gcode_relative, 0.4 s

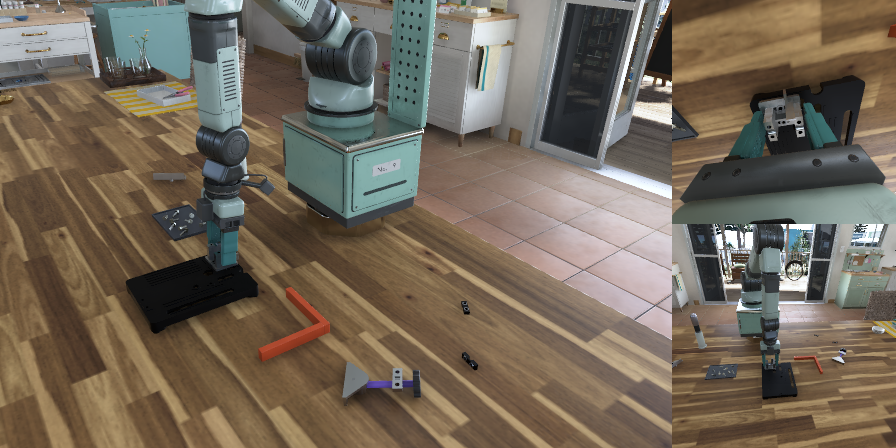R 348 52 51, 11 1 -99, 3 100 1, 54. Camera 705 935 613, -51 -71 -47, -81 58 1

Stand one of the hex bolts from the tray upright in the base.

G91 G1 X2.1 Y-2.9 Z32.4 A0.4 B-0.3 C-1.5 S56.9
